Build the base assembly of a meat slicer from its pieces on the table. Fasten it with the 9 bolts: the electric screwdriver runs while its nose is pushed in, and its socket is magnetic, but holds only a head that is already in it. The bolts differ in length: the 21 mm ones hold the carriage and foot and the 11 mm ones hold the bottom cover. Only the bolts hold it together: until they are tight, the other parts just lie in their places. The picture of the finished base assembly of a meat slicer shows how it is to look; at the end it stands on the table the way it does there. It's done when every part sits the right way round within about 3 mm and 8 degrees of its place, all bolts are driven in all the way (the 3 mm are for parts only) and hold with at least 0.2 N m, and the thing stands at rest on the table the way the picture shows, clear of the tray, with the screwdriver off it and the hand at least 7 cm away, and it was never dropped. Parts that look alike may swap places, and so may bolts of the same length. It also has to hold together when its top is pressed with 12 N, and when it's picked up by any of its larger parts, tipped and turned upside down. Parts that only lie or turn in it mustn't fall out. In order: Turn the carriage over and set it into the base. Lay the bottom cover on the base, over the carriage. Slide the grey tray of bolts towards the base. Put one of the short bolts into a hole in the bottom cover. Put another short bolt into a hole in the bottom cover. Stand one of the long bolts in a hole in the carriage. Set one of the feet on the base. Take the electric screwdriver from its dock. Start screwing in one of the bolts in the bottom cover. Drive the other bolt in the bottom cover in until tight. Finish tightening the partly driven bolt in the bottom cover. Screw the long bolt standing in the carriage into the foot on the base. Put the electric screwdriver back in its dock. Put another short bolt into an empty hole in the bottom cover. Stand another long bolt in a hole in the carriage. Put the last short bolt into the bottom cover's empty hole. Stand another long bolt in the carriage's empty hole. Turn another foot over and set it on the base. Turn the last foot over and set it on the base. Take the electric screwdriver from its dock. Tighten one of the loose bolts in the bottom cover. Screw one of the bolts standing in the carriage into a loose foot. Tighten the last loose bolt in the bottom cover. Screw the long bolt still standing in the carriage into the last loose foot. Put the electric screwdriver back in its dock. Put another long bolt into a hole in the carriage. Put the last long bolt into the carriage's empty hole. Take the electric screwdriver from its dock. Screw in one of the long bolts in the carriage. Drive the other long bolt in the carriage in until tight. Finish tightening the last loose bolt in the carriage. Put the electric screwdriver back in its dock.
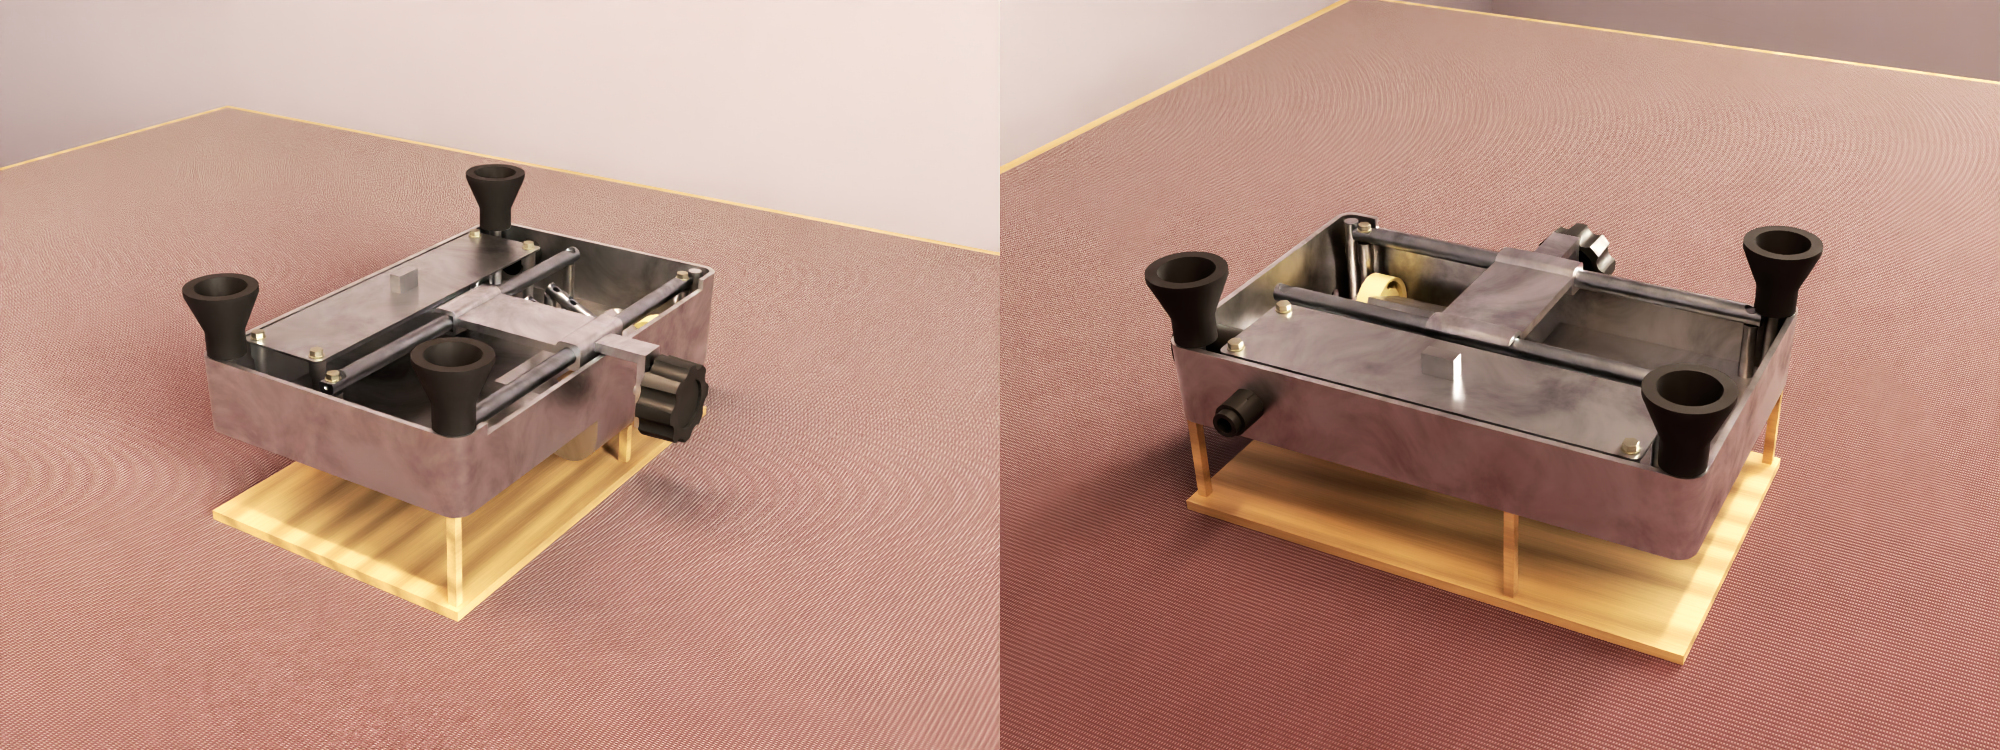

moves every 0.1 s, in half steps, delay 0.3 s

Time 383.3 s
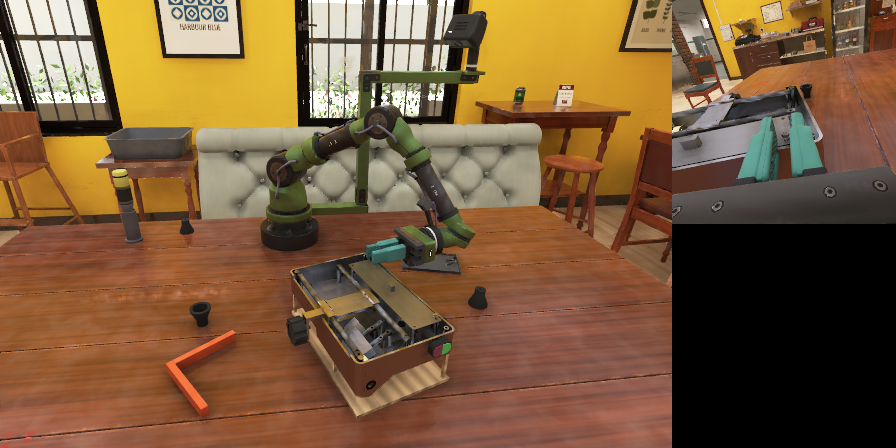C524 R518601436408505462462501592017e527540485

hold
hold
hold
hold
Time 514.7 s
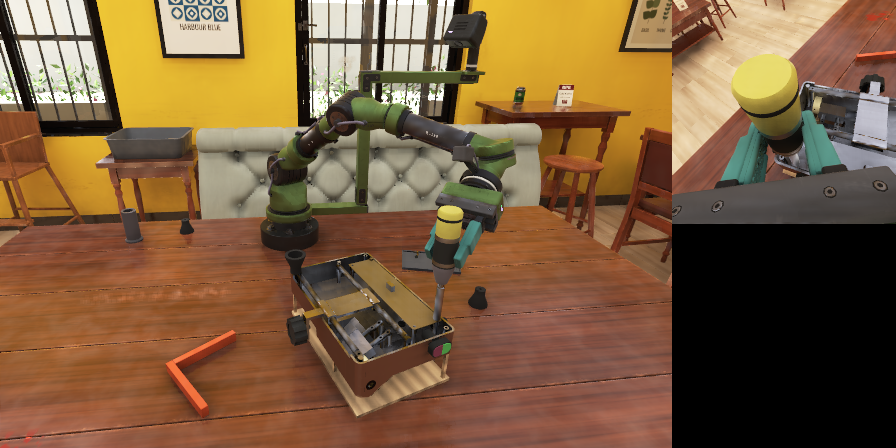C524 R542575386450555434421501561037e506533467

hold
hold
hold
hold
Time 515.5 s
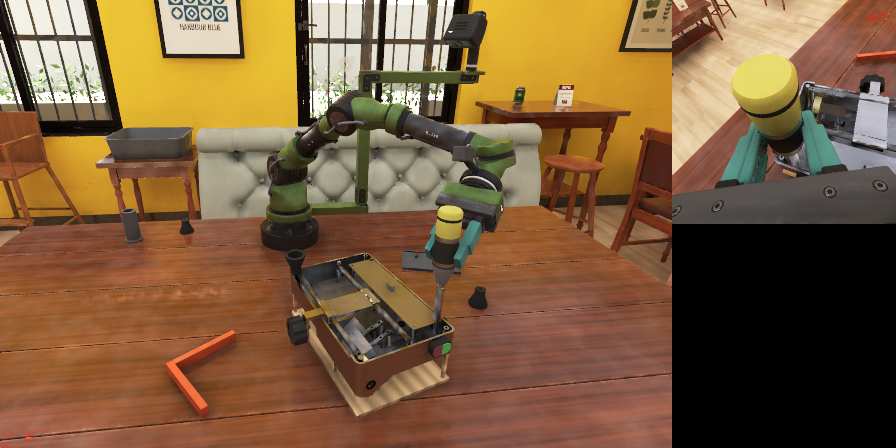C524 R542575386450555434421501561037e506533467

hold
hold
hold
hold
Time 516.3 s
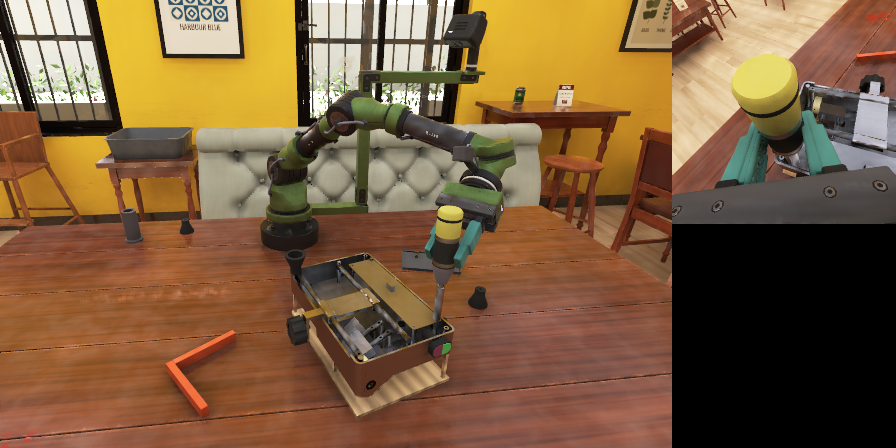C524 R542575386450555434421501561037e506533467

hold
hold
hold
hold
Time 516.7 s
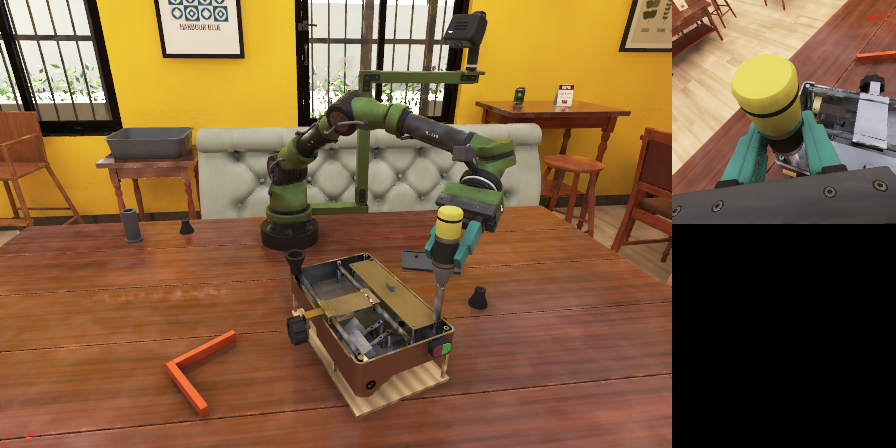C524 R542575386450555434421501561037e506533467

hold
hold
hold
hold
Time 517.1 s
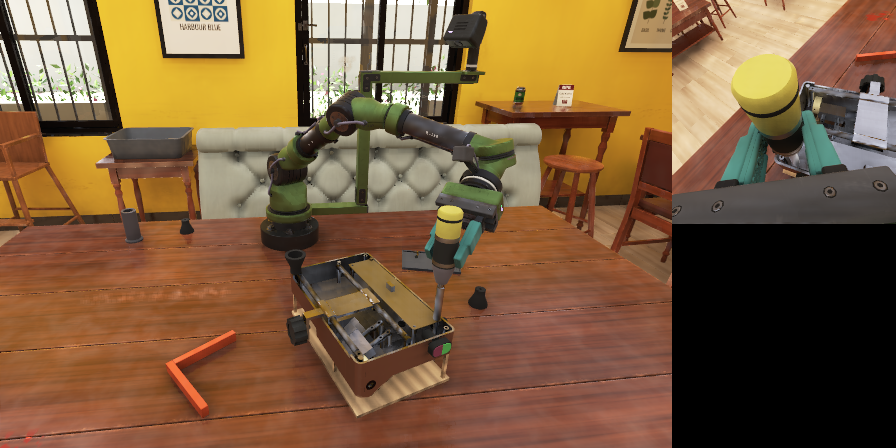C524 R542575386450555434421501561037e506533467

hold
hold
hold
hold
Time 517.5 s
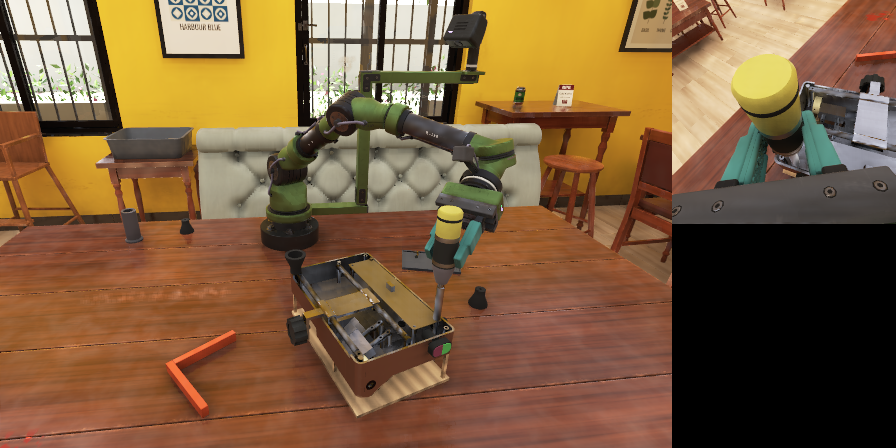C524 R542575386450555434421501561037e506533467

hold
hold
hold
hold
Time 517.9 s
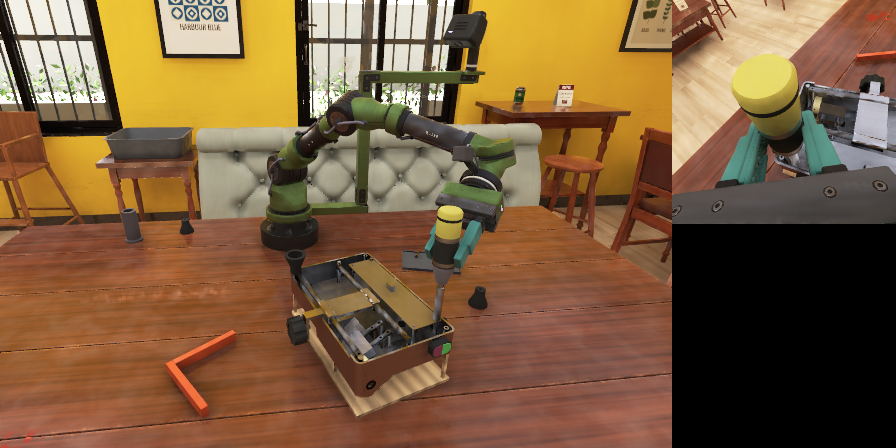C524 R542575386450555434421501561037e506533467

hold
hold
hold
hold
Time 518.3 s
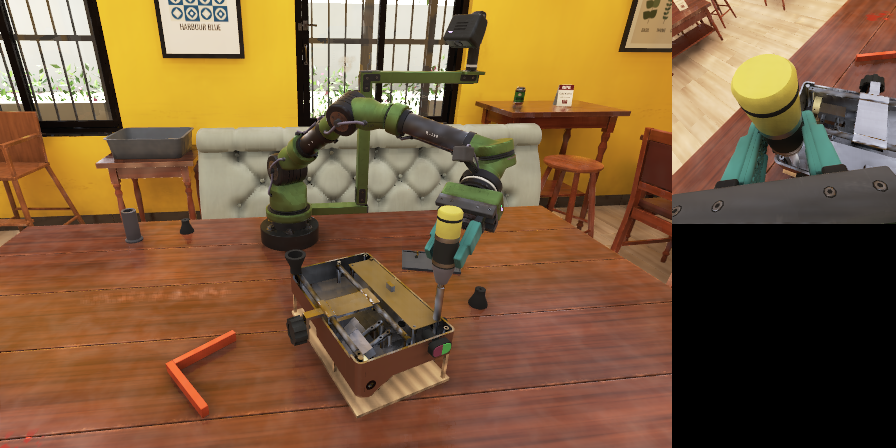C524 R542575386450555434421501561037e506533467

hold
hold
hold
hold
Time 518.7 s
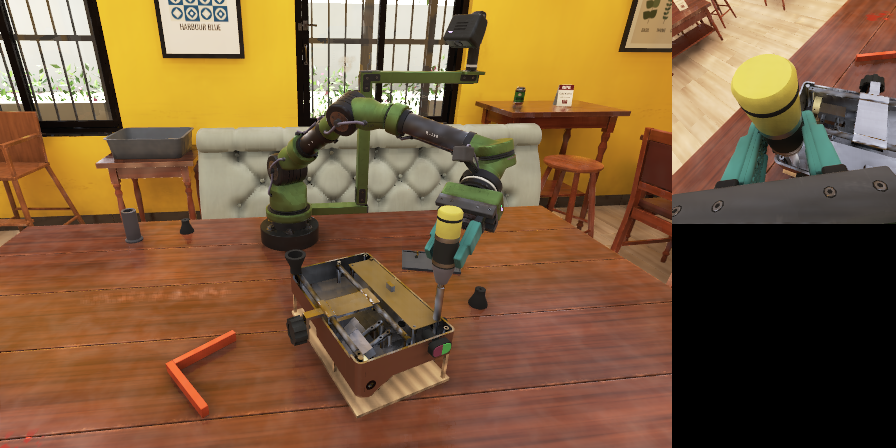C524 R542575386450555434421501561037e506533467

hold
hold
hold
hold
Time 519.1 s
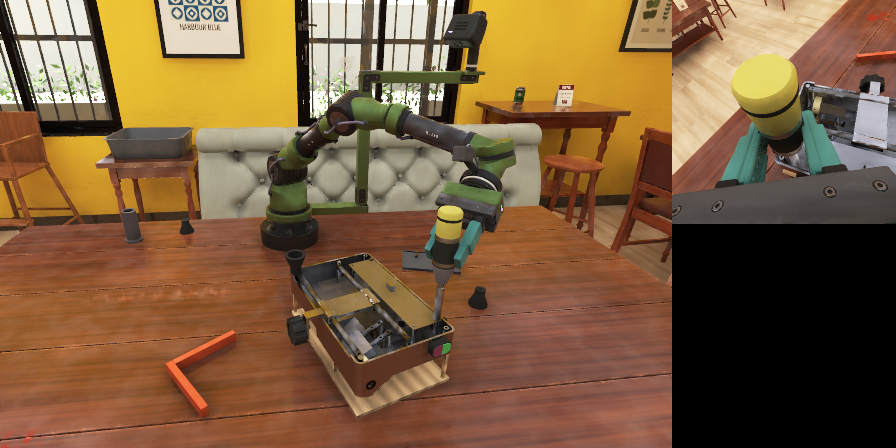C524 R542575386450555434421501561037e506533467

hold
hold
hold
hold
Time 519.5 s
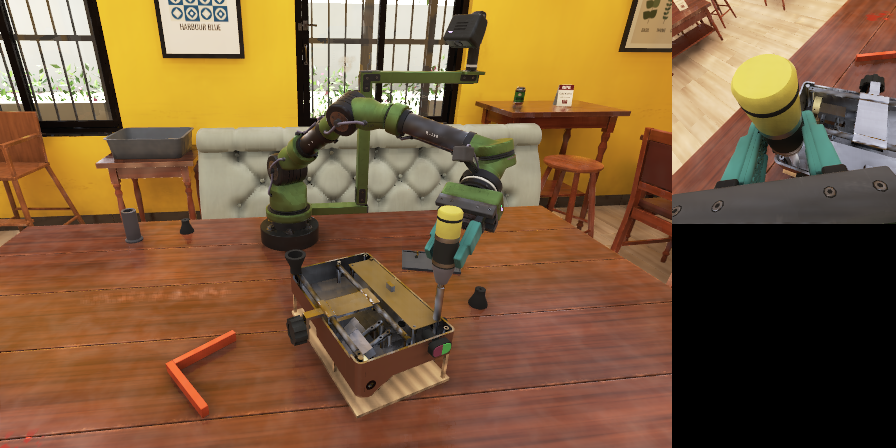C524 R542575386450555434421501561037e506533467

hold
hold
hold
hold
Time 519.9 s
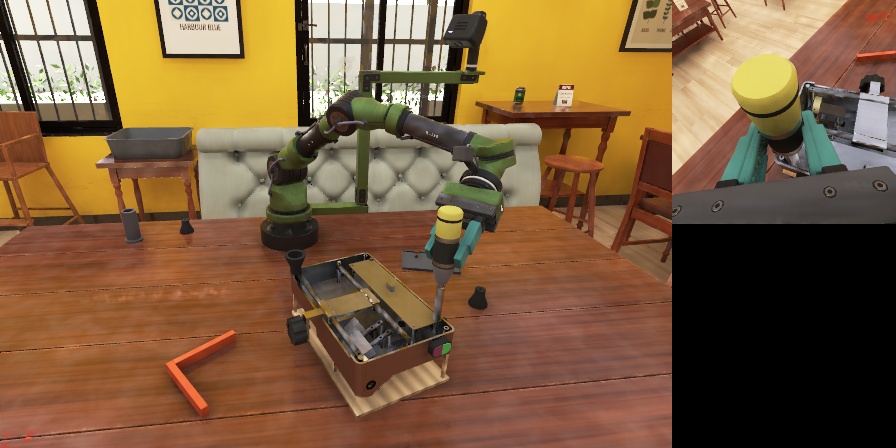C524 R542575386450555434421501561037e506533467

hold
hold
hold
hold
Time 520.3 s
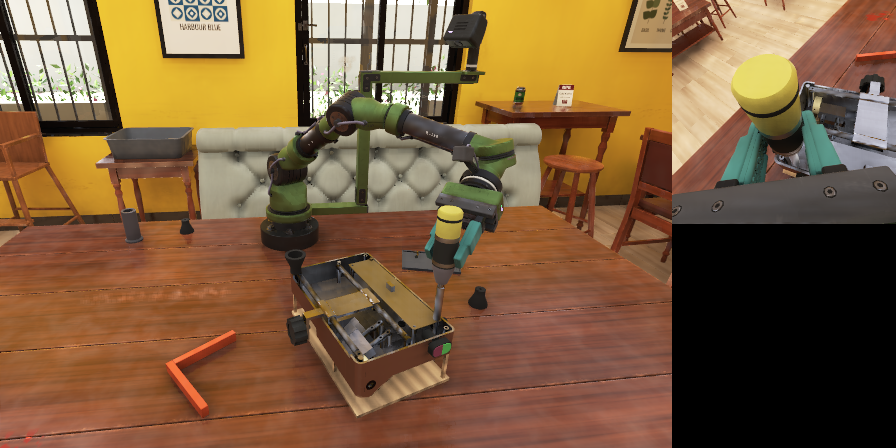C524 R542575386450555434421501561037e506533467

hold
hold
hold
hold
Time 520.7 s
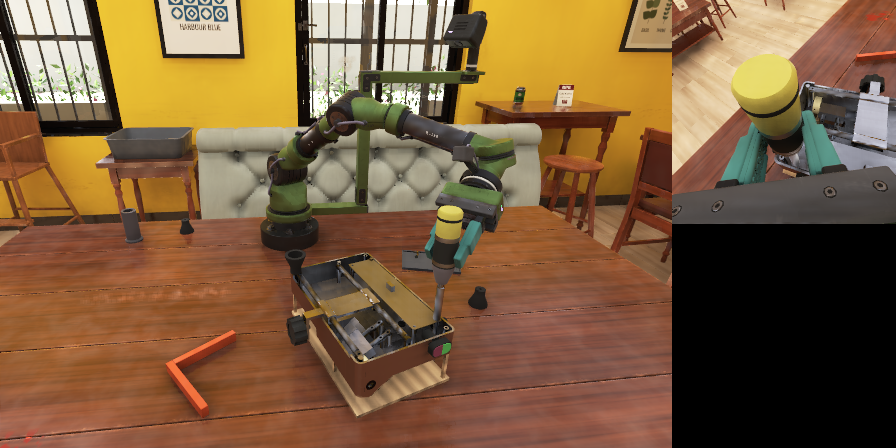C524 R542575386450555434421501561037e506533467

hold
hold
hold
R498508502
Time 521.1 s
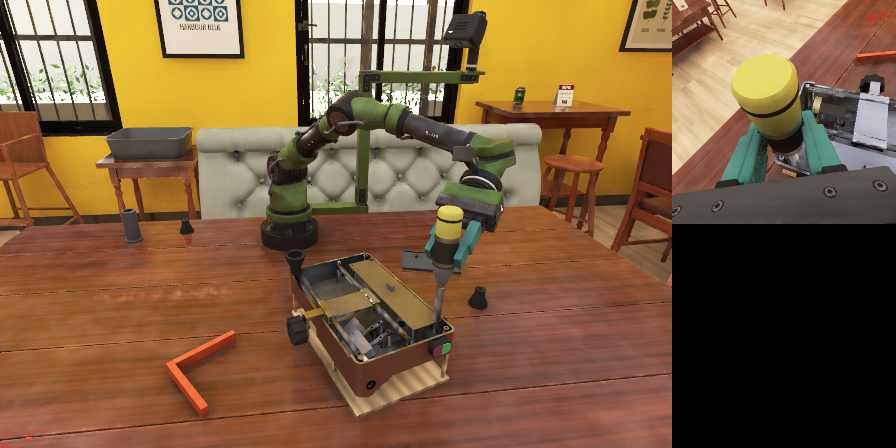C524 R542575386450555434421501561037e506533467

R498504500
R498494500
R498484502
R492476514
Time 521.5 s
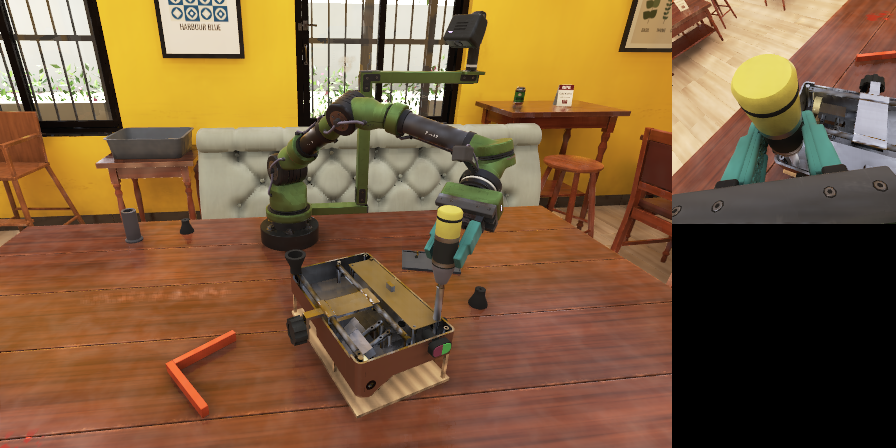C524 R542575386450555433421501561037e506533467

R483462530
R473466550
R463474570
R455480584
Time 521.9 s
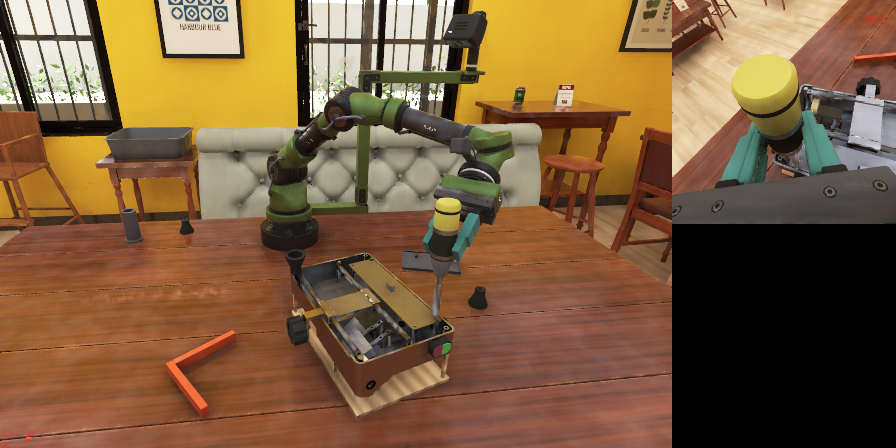C524 R541571388450556434421501561037e505531468

R451486593e443440552
R447490596
R447488596
R450490591
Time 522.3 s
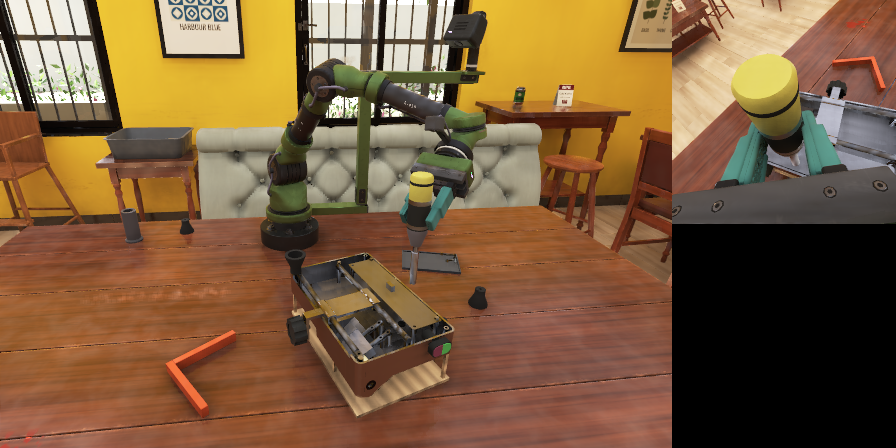C524 R532566404450556434421501561037e496517477

R457492584
R466492566
R476492545
R486496525
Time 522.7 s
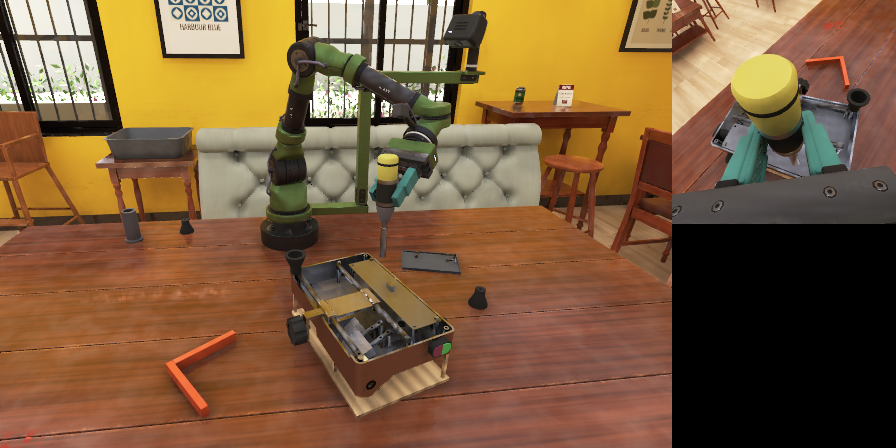C524 R521564425450556434421501561037e484506491

R496498509
R498498502
hold
hold
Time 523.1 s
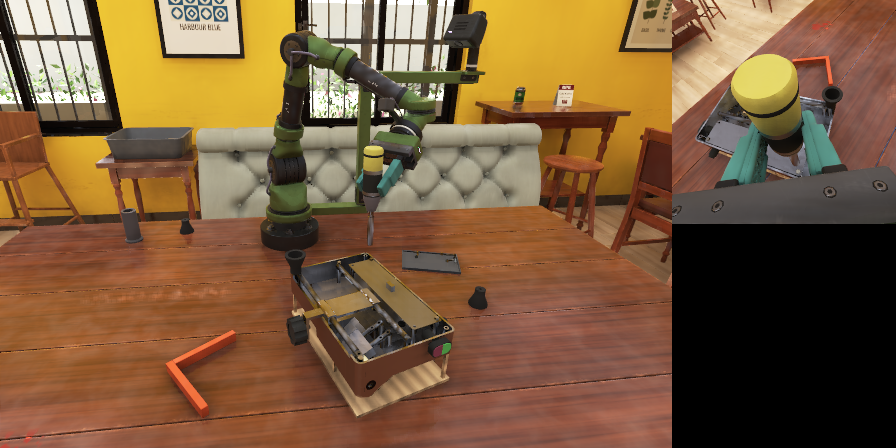C524 R517563434450556434421501561037e479503500

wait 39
R500500500
R503510504
R505522505
R507532507
R507536507
R505526505
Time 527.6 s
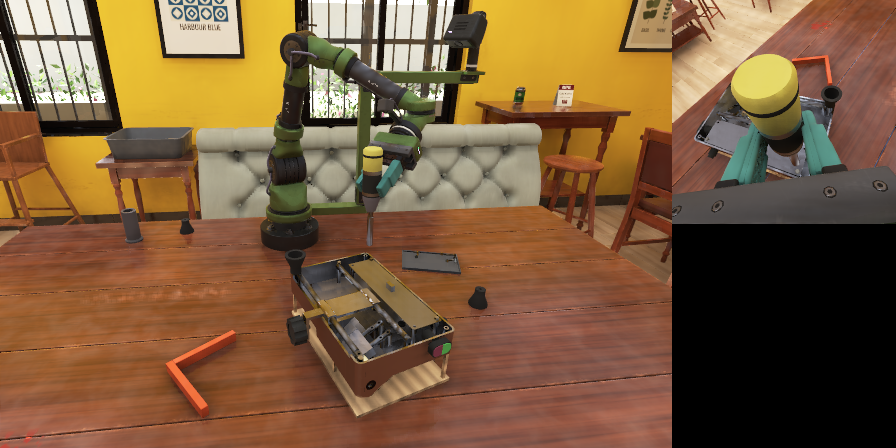C524 R517564434450556434421501561037e479503500

R502514502
R500508500
R500506500
R500504500
